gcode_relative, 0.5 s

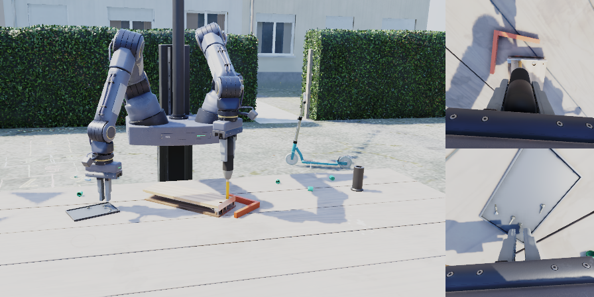R 480 -331 35, 0 0 -100, -47 -88 -1, 12. L 582 62 184, 0 1 -100, 68 -73 -1, 36. Base. Camera 1902 -309 538, -94 25 -23, 25 97 2

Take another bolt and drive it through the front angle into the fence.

T2 G91 G1 X0.0 Y0.0 Z-1.1 A-0.3 B0.0 C0.1 S19.6
